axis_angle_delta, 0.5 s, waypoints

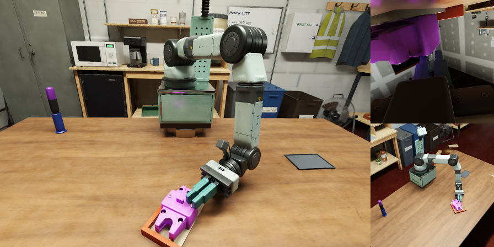R 544 -7 834, 62 -77 -15, 78 62 0, 12. Camera 877 -56 1187, -91 6 -41, 5 100 3

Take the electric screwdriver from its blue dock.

position: -1.2 1.3 2.1; gripper: 2.6
